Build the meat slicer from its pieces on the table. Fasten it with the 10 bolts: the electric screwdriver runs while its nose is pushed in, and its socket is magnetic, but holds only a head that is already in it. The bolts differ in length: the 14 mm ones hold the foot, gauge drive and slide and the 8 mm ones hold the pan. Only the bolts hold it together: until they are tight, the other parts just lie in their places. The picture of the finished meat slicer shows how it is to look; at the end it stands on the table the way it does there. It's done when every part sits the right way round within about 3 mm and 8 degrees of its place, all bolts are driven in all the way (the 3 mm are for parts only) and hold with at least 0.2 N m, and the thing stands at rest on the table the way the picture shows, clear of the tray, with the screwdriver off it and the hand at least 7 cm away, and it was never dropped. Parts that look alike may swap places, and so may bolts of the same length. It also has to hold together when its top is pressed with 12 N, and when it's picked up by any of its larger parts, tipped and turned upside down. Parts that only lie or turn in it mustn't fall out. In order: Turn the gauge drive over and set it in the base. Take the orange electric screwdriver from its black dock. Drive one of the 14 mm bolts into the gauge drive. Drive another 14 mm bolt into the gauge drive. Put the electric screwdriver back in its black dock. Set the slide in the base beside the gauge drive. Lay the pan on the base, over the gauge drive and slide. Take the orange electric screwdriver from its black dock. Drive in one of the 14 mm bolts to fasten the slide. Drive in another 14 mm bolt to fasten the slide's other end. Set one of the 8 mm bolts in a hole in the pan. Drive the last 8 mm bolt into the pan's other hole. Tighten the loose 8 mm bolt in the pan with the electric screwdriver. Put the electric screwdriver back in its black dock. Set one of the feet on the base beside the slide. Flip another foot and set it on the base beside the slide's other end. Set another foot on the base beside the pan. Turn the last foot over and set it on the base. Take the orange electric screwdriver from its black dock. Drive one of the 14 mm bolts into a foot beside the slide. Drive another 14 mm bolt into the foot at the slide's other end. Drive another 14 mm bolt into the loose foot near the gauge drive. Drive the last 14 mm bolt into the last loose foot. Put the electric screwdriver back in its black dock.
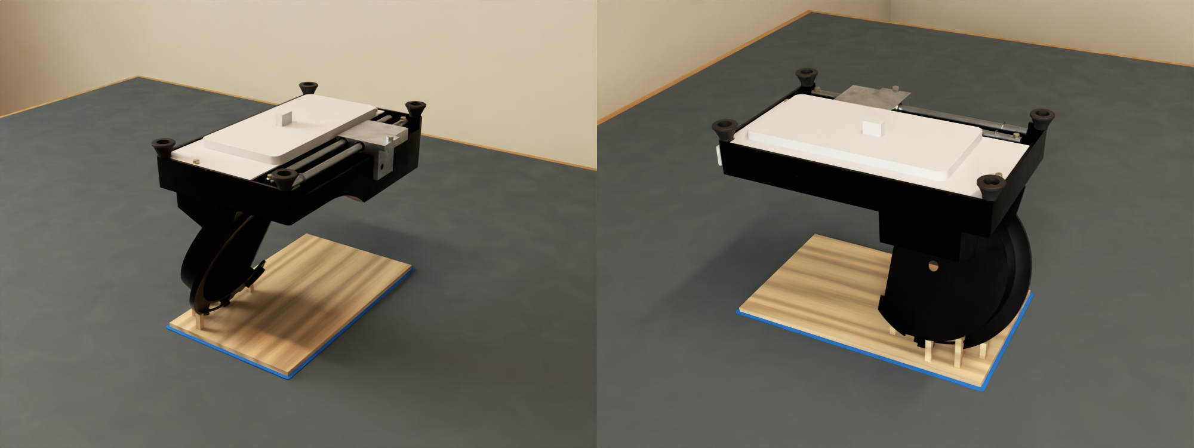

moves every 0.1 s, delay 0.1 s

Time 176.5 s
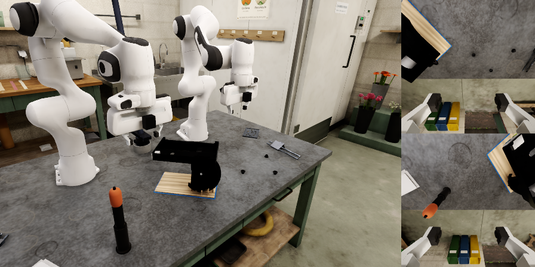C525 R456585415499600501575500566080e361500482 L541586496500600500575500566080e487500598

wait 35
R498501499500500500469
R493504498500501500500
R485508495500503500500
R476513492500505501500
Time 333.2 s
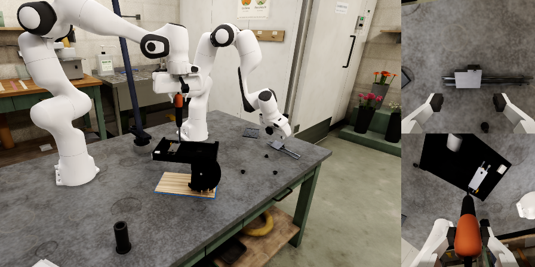C525 R476574487501600499407500463034e358500487 L610643561541587526553500415074e531510583

hold
hold
R500504500
hold
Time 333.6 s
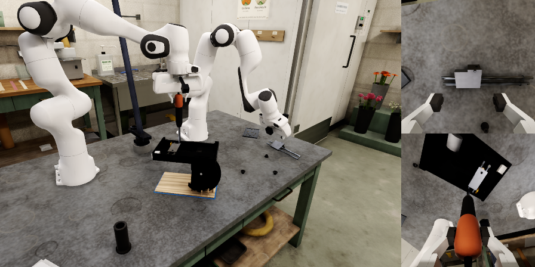C525 R476574487500600499407500463034e358500487 L610643561541587526553500415074e531510583

R500505500
hold
hold
hold
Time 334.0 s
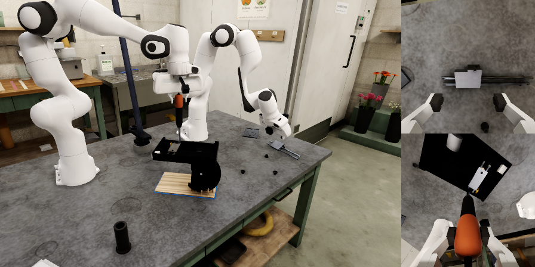C525 R476575487500600499407500463034e358500487 L610643561541587526553500415074e531510583

hold
hold
hold
hold
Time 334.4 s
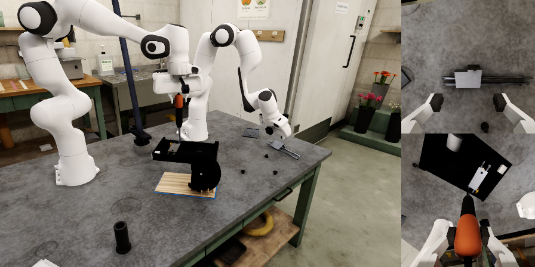C525 R476575487500600499407500463034e358500487 L610643561541587526553500415074e531510583

hold
R500505500
hold
hold
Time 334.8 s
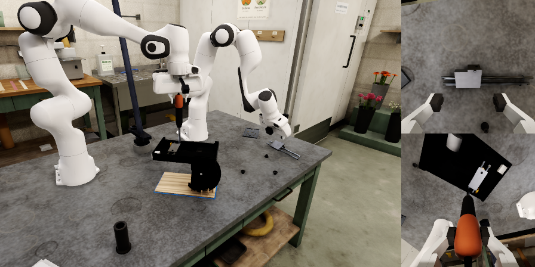C525 R476575487500600499407500463034e358500487 L610643561541587526553500415074e531510583

hold
hold
hold
hold
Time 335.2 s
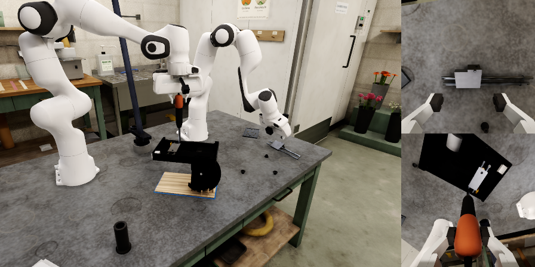C525 R476575487500600499407500463034e358500487 L610643561541587526553500415074e531510583

hold
hold
R499504500
hold
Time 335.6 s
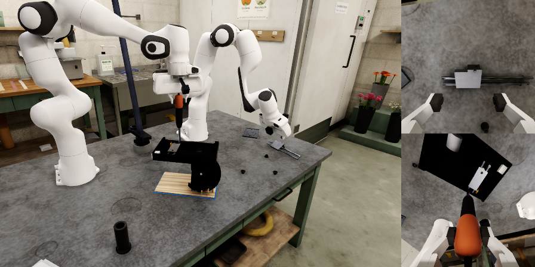C525 R476575487500600499407500463034e358500487 L610643561541587526553500415074e531510583

hold
hold
R500504500
hold
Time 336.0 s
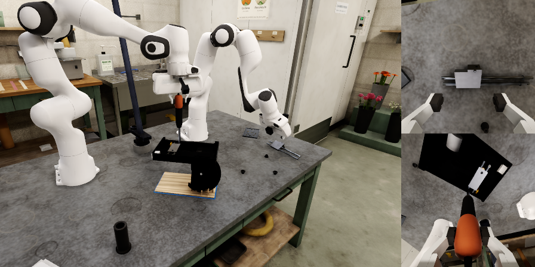C525 R476575487500600499407500463034e358500487 L610643561541587526553500415074e531510583

hold
hold
hold
R500503500
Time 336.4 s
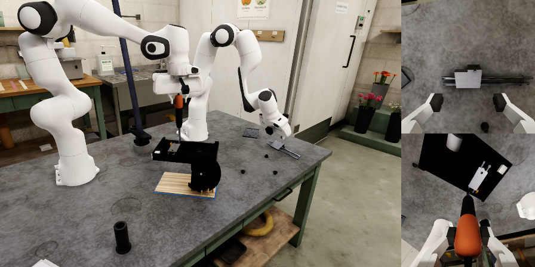C525 R476575487500600499407500463034e358500487 L610643561541587526553500415074e531510583

R500501499
R501500499
R500500499
R500500500
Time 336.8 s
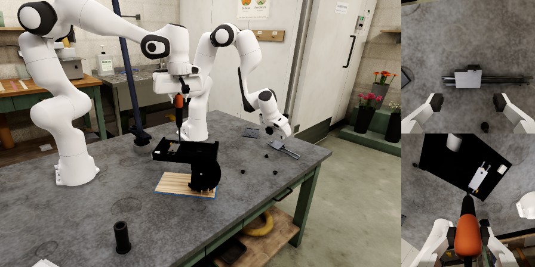C525 R476575487500600500407500463034e358500487 L610643561541587526553500415074e531510583

hold
hold
hold
hold
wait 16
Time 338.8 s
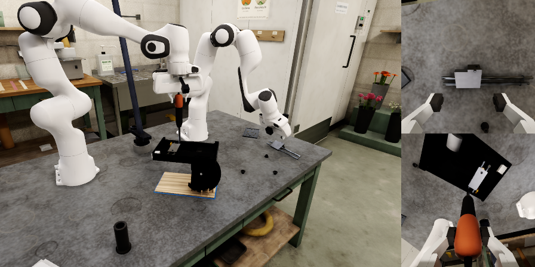C525 R476575487500600499407500463034e358500487 L610643561541587526553500415074e531510583

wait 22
R500500500
R500497500
R500493499
R499484499500501500500
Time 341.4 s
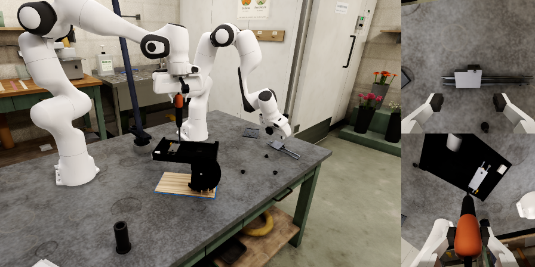C525 R476574487500600500407500463034e358500487 L610643561541587526553500415074e531510583

R498476496500502500500
R496471489500503500500
R494470479500505500500
R492470469500508500500
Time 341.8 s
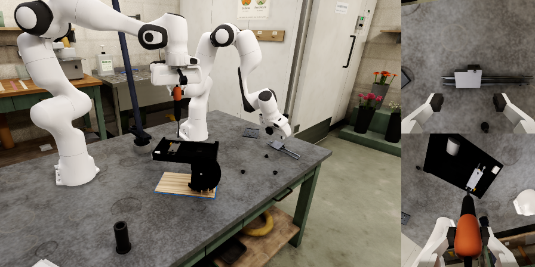C525 R474563482500600499405500467034e354500488 L610643561541587526553500415074e531510583

R491471461500511499500
R490474457501511500500
R489476455500511500500
R487481453500512500500
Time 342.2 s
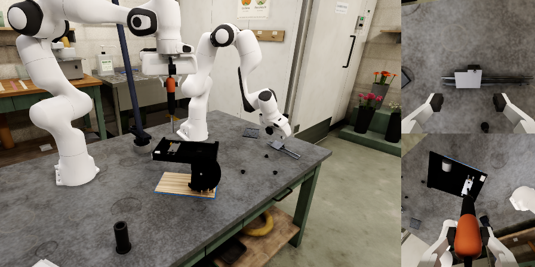C525 R469552465501600500401501483034e351501488 L610643561541587526553500415074e531510583

R486485452500513500500
R486492451500513500500
R486498451500512500500
R485502450500513500500
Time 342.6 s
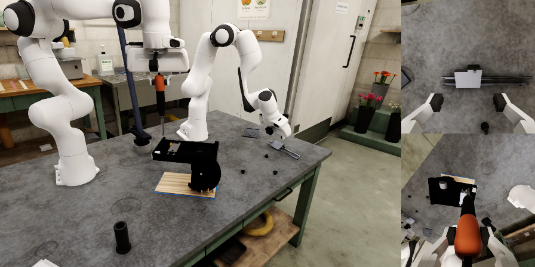C525 R462548445501600500400501501034e349501487 L610643561541587526553500415074e531510583

R484506451500513500500
R483511454499512500500
R483516456499512500500
R484520456500512501500
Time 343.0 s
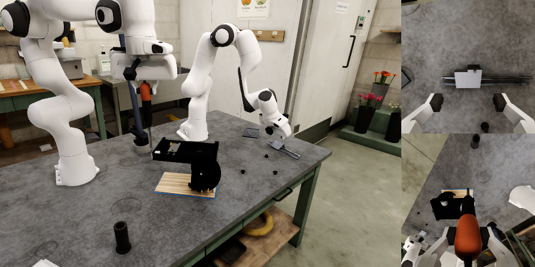C525 R454553425501600500402501520034e350501486 L610643561541587526553500415074e531510583

R485523455500512501500
R487524455499511500500
R489526457499511500500
R489528459500510500500
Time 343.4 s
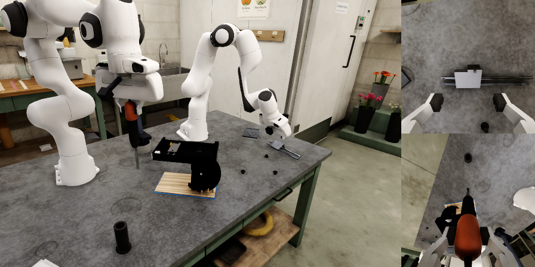C525 R447564407500600500407500536034e354500482 L610643561541587526553500415074e531510583

R489530460500510500500
R489534463499509500500
R490538467499508501500
R491536471499508500500
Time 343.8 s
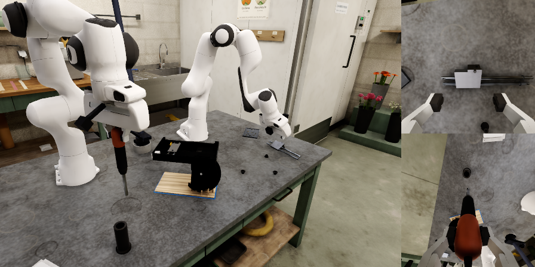C525 R442578391500600500413500549034e360500476 L610643561541587526553500415074e531510583

R493531475500507500500
R496521483500504500500
R498512490499502500500
R500503496499501500500
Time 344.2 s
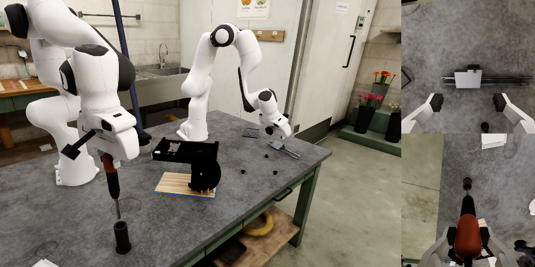C525 R439588384500600499417500555034e365501471 L610643561541587526553500415074e531510583

R500501499
hold
hold
hold
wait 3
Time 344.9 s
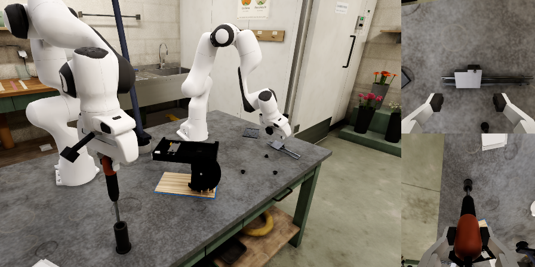C525 R439589383499600499417500555034e365501470 L610643561541587526553500415074e531510583

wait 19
R500500500
R501505500
R502513501
R502522502
R502530502
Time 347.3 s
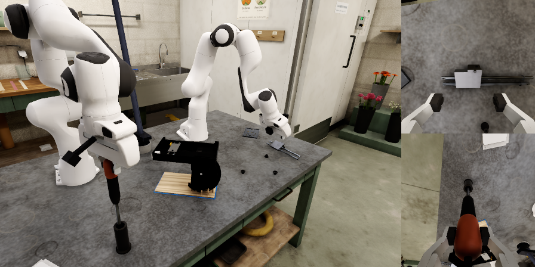C525 R440594384499600499417500555034e367501469 L610643561541587526553500415074e531510583

R500537502
R499539501
R499535501
R499527501
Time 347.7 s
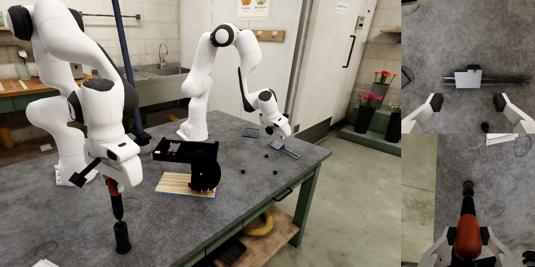C525 R440610384499600499417500555034e372503464 L610643561541587526553500415074e531510583

R499518500
R500510499
R500505500
R501502500
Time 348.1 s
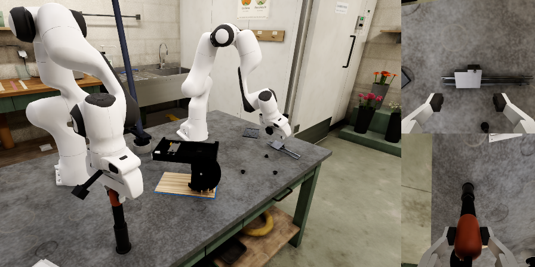C525 R440616384500600499417500555034e375503462 L610643561541587526553500415074e531510583

R500501501
hold
R500500501
hold
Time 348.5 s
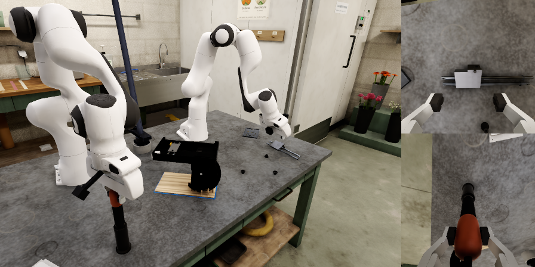C525 R440616384499600499417500555034e375503462 L610643561541587526553500415074e531510583

hold
R500501500501500500516
hold
hold
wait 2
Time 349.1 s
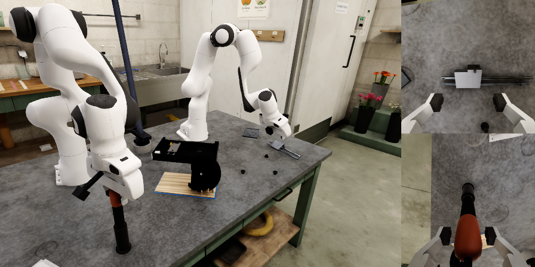C525 R440617384499600499417500555050e375504462 L610643561541587526553500415074e531510583

hold
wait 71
L501501501
L502504502e505502503
L505510504
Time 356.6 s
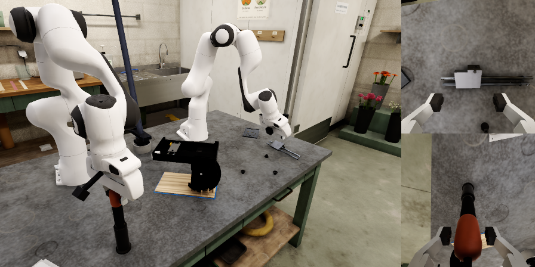C525 R440617384499600499417500555050e375504462 L611644561541587526553500415074e532511583

L508519507
L510524508
L510524508
L510521506
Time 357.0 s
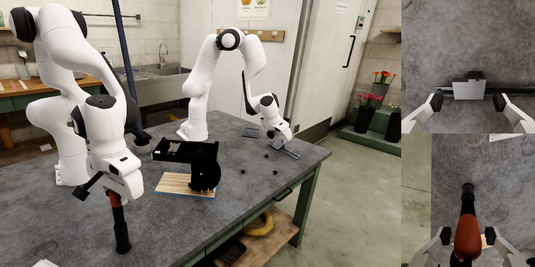C525 R440617384499600499417500555050e375504462 L615653564541587526553501416074e541517581

L507517506500499500500
L505512504
L503506502
L502503501
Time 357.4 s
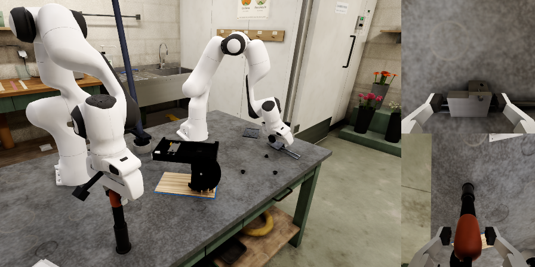C525 R440617384499600499417500555050e375504462 L617659566540588527554501416074e545521579

hold
hold
L499500500500500500460
L500500500500500500460
L500500500500500499460
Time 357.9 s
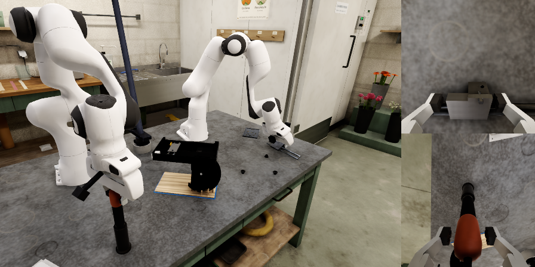C525 R440617384499600499417500555050e375504462 L617659566540588527554501416068e546521579

L500500500500500500460
L500500500500500500490
L500500500500500500490
L500500500500500500490
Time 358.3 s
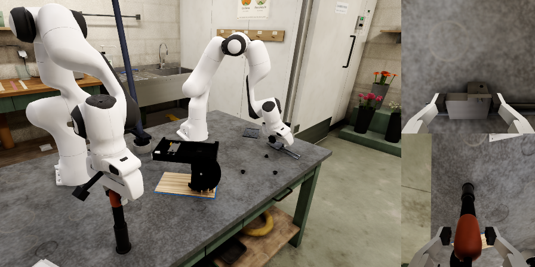C525 R440617384499600499417500555050e375504462 L618659566541587527554500416062e545521579

hold
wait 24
R500496500 L500496500
R499491501 L500492501
R499482500 L499482500
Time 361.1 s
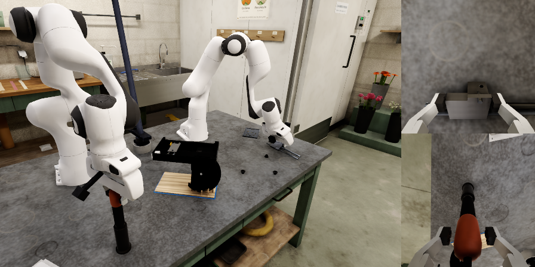C525 R440616384499600499417500555050e374503462 L617658566540587527554501416062e545520580

R500474500500500500470 L497473498
R499471498500503500500 L490469493499500499500
R497474496500506500500 L481471489499499499500
R493482492500512500500 L471474483499498499500
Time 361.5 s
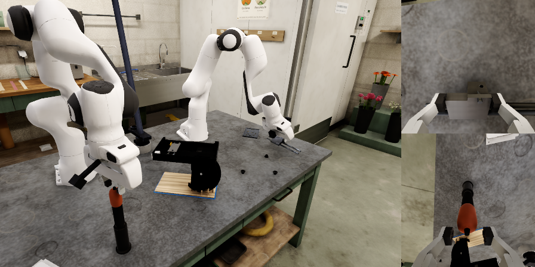C525 R439605384499600499418500558029e370502466 L614647564541587526554500416062e535512583

R489490489500518500500 L465476477498498499500
R485498487500523500500 L461478475498498499500
R483502486499525500500 L459478475497497499500
R482505485499526500500 L460479476497497499500
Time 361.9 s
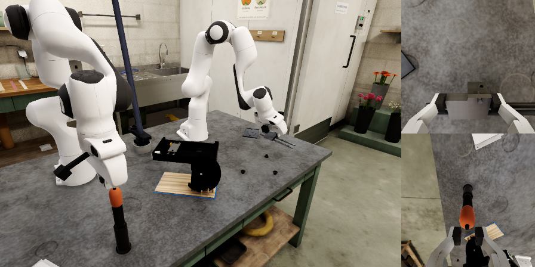C525 R434602379499600499438500578020e368502466 L599638556542587525557496418062e519505587

R483507485500526500500 L461480476497497499500
R483509485500526500500 L459481474497496499500
R483510486500526500500 L457481472496496498500
R483509486499525500500 L455482471496496498500
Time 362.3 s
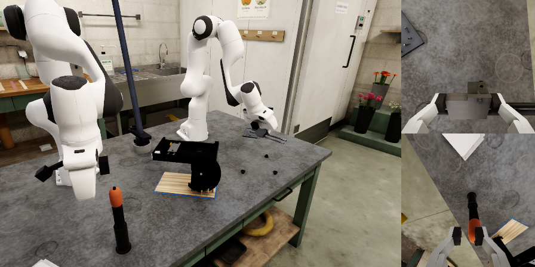C525 R427605373499600499473501596020e368502464 L581629546543587523561491421062e503501592

R482508486499525500500 L455483471495495499500
R482509487500526500500 L455484471494495499500
R483511488500526500500 L456485473494495499500
R483512486499525500500 L456485474493494499500
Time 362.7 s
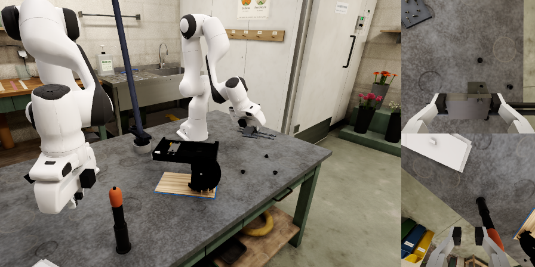C525 R419609368499600499512501599020e369503461 L562622536543588520566484427062e490500599

R483512485499525500500 L456485474493493500500
R483513486500526500500 L456486472492493500500
R483513486500526500500 L457486470492493500500
R482515486500525500500 L457487471491492501500
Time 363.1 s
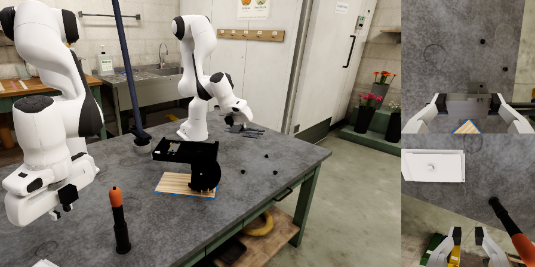C525 R412614362498600499548501587020e371504456 L543617526542589514573476436062e483501606

R482515487499525499500 L457488472490491503500
R482516486499526499500 L457489473491491504500
R482515484499526500500 L458488473491491505500
R481516484500525500500 L457488473491491506500
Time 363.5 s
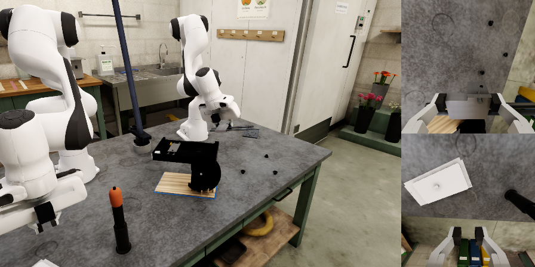C525 R404621356499600499578501562020e373506451 L525612515537593508582472450062e481502610

R481515485500525500500 L455489472491490507500
R481516484500526499500 L453491471492490509500
R483517484499526499500 L452492471492490510500
R483520485500526500500 L451494471493490512500
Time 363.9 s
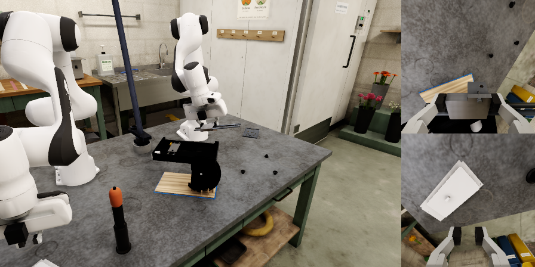C525 R396627350499600500596501528020e375510445 L505608505525597502591477466062e482501608

R483521485500526500500 L451496471495490513500
R483522486500525500500 L454498473497491513500
R483523487499525500500 L459499476498493512500
R485522487499524499500e512514484 L470498482499494510500
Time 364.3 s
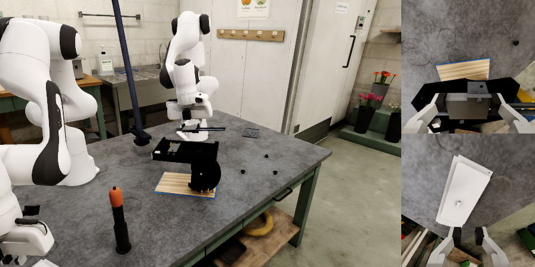C525 R388636344499600501599501490020e379515437 L485607495508600500598492481062e485500600

R486520488500522499500 L481498487499496507500
R490515491500516500500 L490498492499498504500
R494510494500510500500
R499505497499505500500
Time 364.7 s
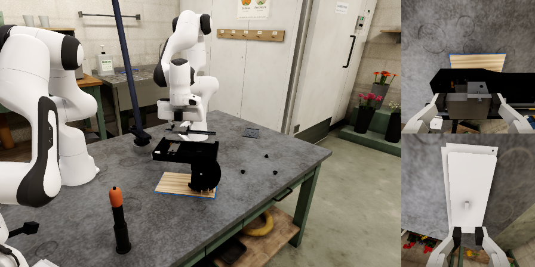C525 R382644340500600501592500461020e382520431 L478606491499600500599500485062e486500597

hold
L500499499
hold
hold
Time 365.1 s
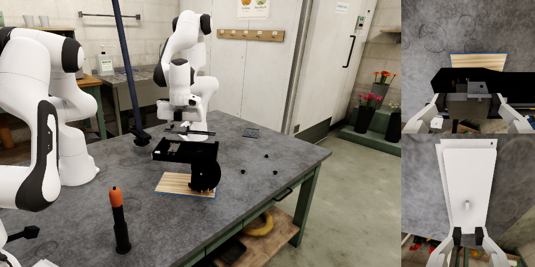C525 R382645339500600500591500459020e382520431 L478606491499600500599501485062e486500597

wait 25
L500501500
L500505499
L501511499
L501515500
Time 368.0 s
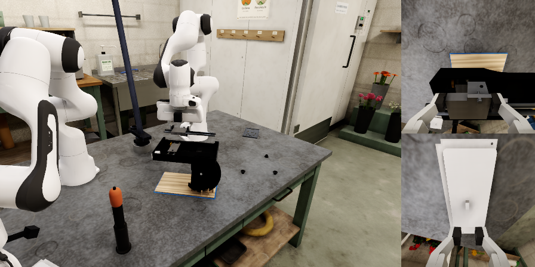C525 R382645339500600500591500459020e382520431 L478609491499600500599500485062e487500595

L501516501
L500515500
L500513499
L500510499
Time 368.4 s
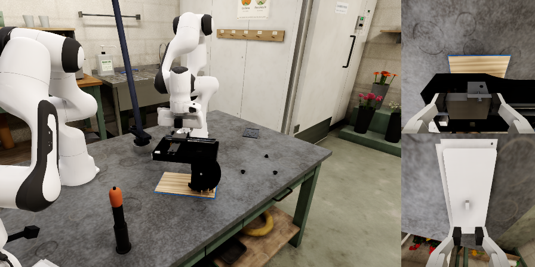C525 R382645339500600500591500459020e382520431 L478615491499600500599501485062e488501590

L500506499
L499504500
L500503500
L500503500
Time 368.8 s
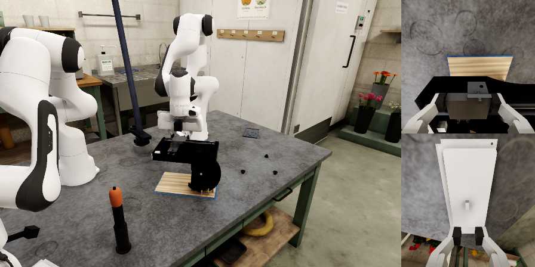C525 R382645339500600500591500459020e382520431 L478618490499600500599501485062e488501588

L501502500
L501501500
hold
L500500500
